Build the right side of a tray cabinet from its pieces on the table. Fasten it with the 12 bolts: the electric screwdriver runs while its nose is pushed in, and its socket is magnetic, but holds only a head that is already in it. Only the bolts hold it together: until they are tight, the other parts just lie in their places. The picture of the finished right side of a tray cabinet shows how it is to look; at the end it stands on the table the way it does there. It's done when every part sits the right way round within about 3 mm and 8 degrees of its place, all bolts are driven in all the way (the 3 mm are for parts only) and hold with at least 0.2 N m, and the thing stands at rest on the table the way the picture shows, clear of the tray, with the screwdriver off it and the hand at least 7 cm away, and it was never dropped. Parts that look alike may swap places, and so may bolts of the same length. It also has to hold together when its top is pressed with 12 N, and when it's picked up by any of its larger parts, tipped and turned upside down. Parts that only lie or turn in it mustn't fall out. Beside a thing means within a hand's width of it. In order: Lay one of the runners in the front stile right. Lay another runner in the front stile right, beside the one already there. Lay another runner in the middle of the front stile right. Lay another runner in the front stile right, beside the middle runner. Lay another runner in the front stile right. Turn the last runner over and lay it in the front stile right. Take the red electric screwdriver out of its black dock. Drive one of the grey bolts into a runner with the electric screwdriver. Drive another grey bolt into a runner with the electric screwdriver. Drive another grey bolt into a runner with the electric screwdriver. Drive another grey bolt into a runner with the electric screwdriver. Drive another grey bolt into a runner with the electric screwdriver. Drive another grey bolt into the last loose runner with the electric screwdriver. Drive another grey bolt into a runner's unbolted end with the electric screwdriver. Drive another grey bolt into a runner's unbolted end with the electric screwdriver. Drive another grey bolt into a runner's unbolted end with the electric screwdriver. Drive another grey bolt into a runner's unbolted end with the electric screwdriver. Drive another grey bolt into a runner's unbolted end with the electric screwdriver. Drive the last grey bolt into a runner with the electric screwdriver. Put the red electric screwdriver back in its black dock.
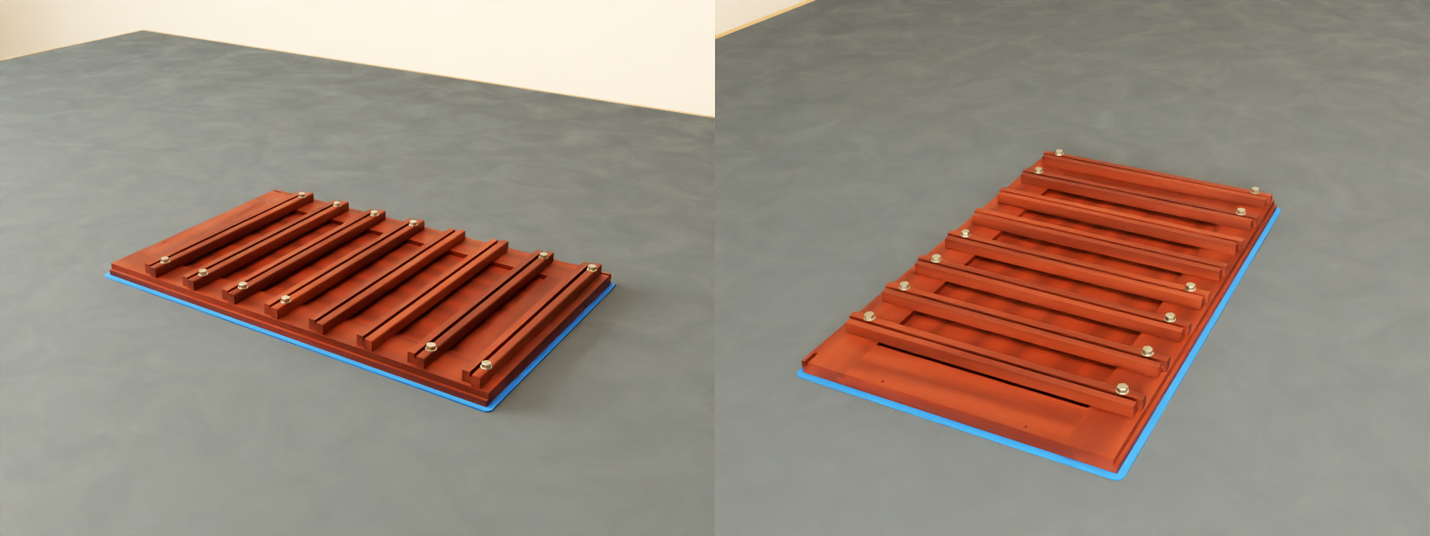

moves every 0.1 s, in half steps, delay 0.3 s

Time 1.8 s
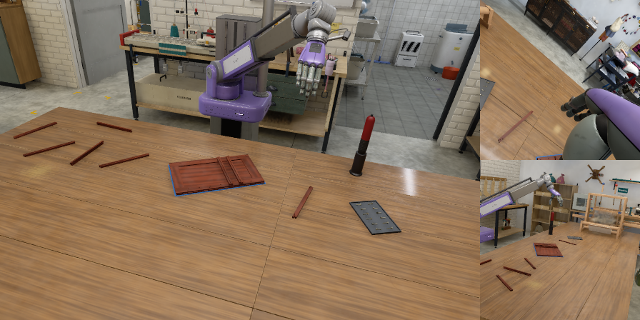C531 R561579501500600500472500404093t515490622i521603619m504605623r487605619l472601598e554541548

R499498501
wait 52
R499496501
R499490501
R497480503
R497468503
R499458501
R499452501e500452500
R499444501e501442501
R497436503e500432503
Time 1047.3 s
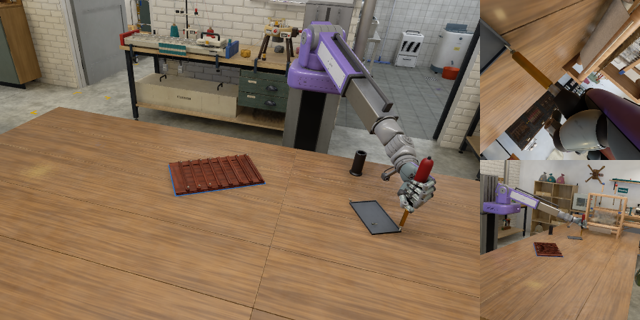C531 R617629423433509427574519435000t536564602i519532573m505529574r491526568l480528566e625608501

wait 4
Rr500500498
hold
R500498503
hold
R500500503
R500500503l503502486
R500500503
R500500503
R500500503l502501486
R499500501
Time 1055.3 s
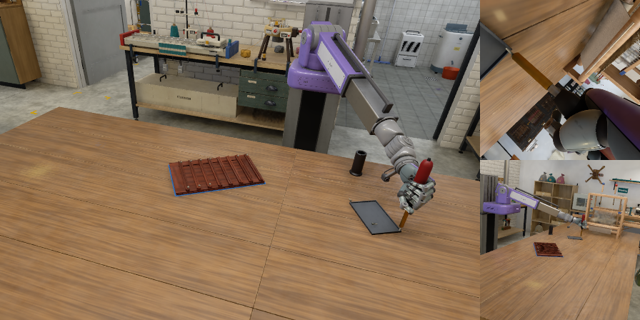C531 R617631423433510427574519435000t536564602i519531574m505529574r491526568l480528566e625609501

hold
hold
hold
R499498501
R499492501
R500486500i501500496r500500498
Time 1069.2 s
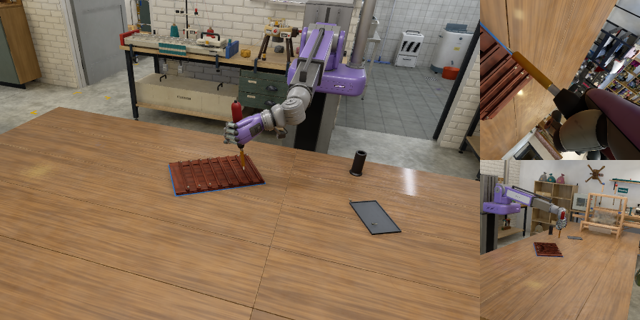C531 R496615489418523552456534416000t536564602i519531574m505529574r492526568l480528566e556585510

R520500509r500501498
hold
hold
hold
hold
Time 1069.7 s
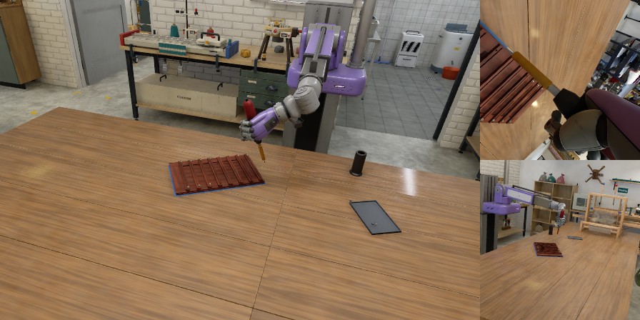C531 R506615492421530554461543419000t536564602i519531574m505529574r492526568l480528566e561581511

R500496503
Rr500500498
hold
hold
Rr499499498
hold
hold
hold
Ri501499496r500500498
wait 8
Rl503501485
hold
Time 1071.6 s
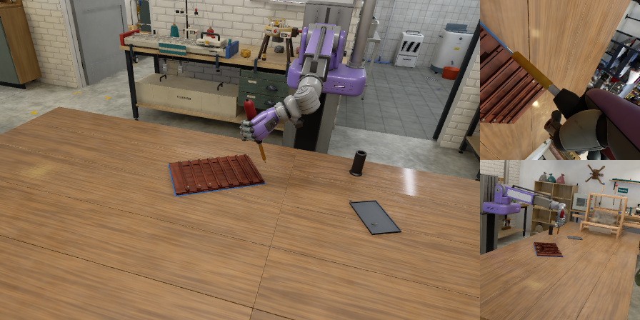C531 R506615492422530554460543419000t536564602i519531573m505529574r491526568l480528566e561581511

hold
Rr500500498
Rl502501486
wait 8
R492496500499500501500l501501486
R482496498496500504500
R463496491494500511500
R449496485493498515500
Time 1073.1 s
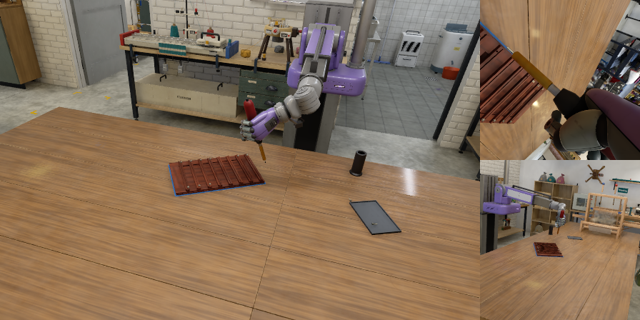C531 R506615492422530554460543419000t536564602i519531573m505529574r492526568l480528566e561581511

R439500483491498520500l502501486
R438504490490498521500
R436512492490498524500
R435522493490500524500r500500499
R439530495491500522500
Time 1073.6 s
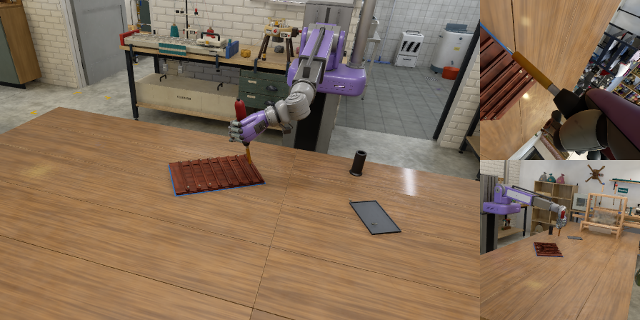C531 R493615489418522552455532417000t536564602i519531573m505529574r492526568l480528566e553587509

R449536499493500518500
R466534499496498513500i500499497
R484530501l502502486
R496522501499500501500
R499514501
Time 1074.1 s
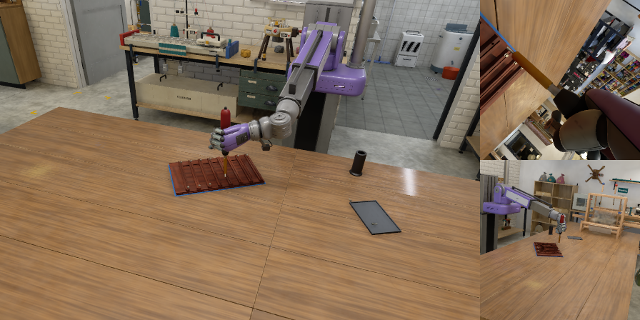C531 R480622487415510552451519415000t536564602i519531573m505529574r492526568l480528566e544601507

hold
hold
Ri501499497
hold
hold
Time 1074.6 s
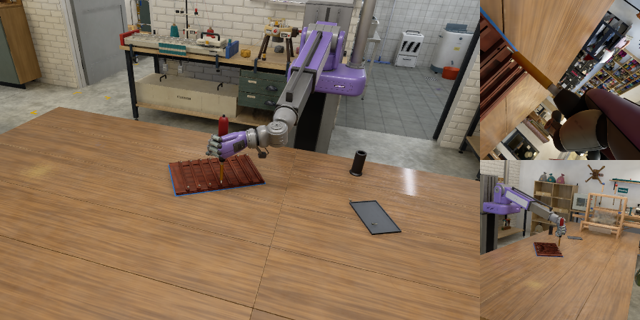C531 R479626487415509552450518415000t535564602i519531573m505529574r492526568l480528566e544605507

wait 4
Rr500500498
Rl501501487
Ri502500497
R500498503
R500498506
R498498510
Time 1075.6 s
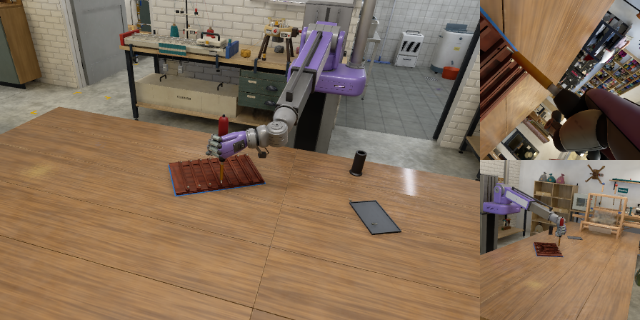C531 R479626487415509552451518415000t536564602i519532574m505529574r492526568l480528566e544605507

R498498513l502501487
R497500514
R497498508499500501500i501499497
R499498504
hold
Ri500499496
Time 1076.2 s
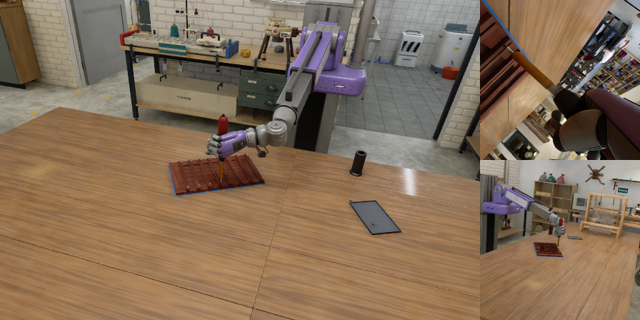C531 R479626489415509552450518415000t536564602i520532574m505529574r492526568l480528566e543606509

R500496503
hold
hold
hold
Ri501499497
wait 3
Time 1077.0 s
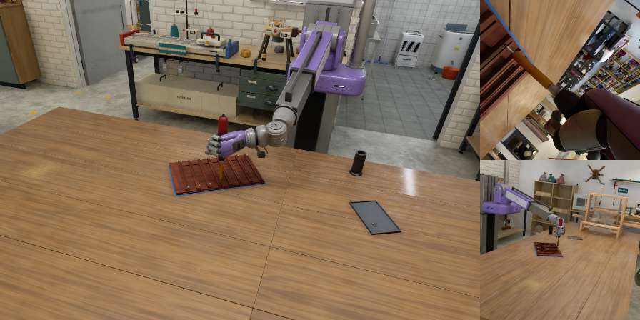C531 R479626489415509552450518415000t536564602i519532573m505529574r492526568l480528566e543606509

R501500501r499500498
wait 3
R500498503
R500500503r500500498
hold
hold
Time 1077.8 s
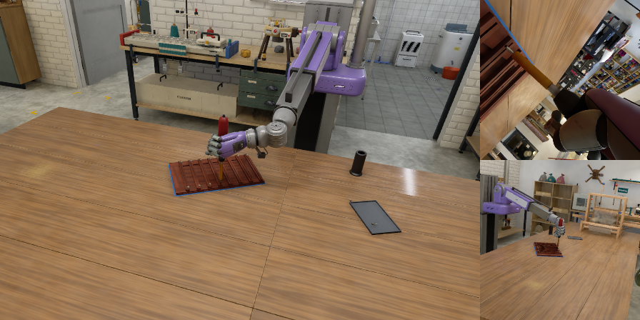C531 R479627489415509552450518415000t536564602i519532573m505529574r491526568l480528566e544606509

R501498501
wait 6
R500498503
hold
hold
R499498501
R499500501
hold
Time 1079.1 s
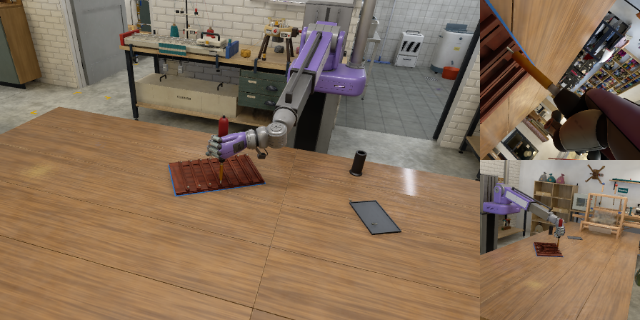C531 R479628489415509552450518415000t536564602i519532573m505529574r491526568l480528566e544607509

hold
Rr501500498
R500498503i501498497
hold
R500500503
hold
Ri501499497r499500498
hold
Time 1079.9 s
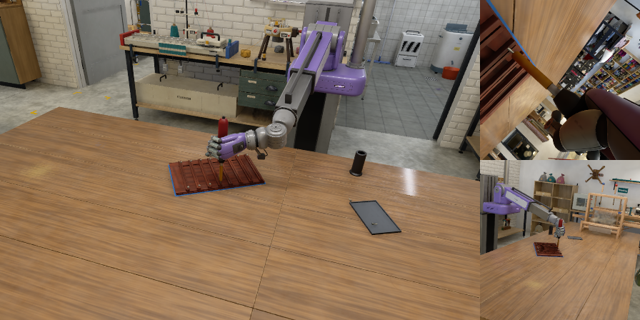C531 R479628489415509552450518415000t536564602i519531574m505529574r492526568l480528566e544608509

R500498503
hold
R500500503
Ri501500497
hold
hold
R500498503
R500500503
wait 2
